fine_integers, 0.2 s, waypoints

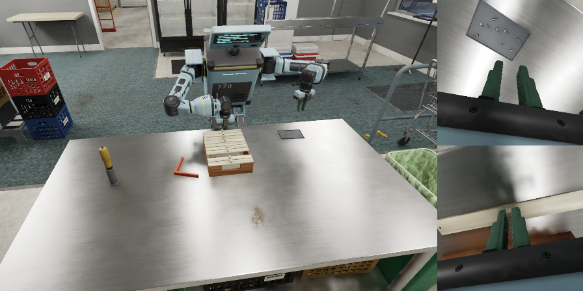R 360 -87 778, 1 0 -100, 0 100 0, 7. L 407 370 942, 0 0 -100, -26 97 0, 22. Base. Camera 1688 -308 1681, -79 11 -60, 14 99 0
36015,-8652,77845,-36,31318,-34,668,40690,36987,94189,-4129,31128,-32,2190,0,0,0

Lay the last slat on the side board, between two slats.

36239,-8636,84802,-236,31379,-84,39,40691,36985,94190,-4141,31165,5,2190,-64,34,5
